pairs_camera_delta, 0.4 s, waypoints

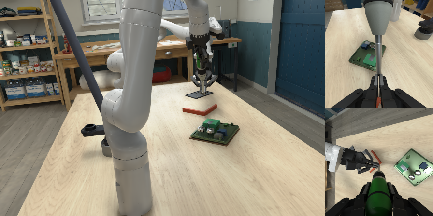R 159 -193 1092, 15 66 74, 21 71 -67, 37. L 191 -87 1245, -9 90 -43, -98 0 21, 2. Camera 1265, -7 -94 -34

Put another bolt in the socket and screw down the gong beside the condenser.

R: position x=+0 y=+0 z=+0 rotation rx=+0.0 ry=+0.2 rz=-0.1 grip=-9 | L: position x=+0 y=-3 z=-4 rotation rx=-0.2 ry=+0.1 rz=+0.0 grip=-2
